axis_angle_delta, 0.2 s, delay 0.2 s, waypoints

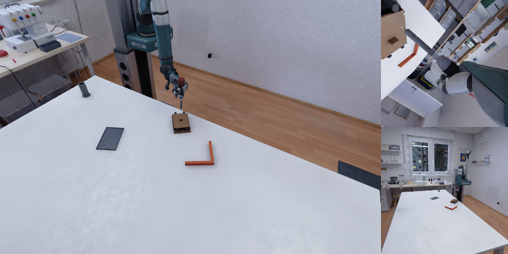R 520 -422 193, 23 -97 -1, 97 23 7, 0, tips 35 65 102, 20 40 64, 5 40 63. Base. Camera 942 -1101 780, -31 63 -71, 89 46 2

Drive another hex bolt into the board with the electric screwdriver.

position: -0.8 -4.9 -1.0; rotation: 0.63 0.06 0.77 0.8; thumb: 0.0 0.1 0.0; index: 0.1 0.9 -0.6; middle: 0.0 0.5 -0.4
base: 0.1 0.0 0.0
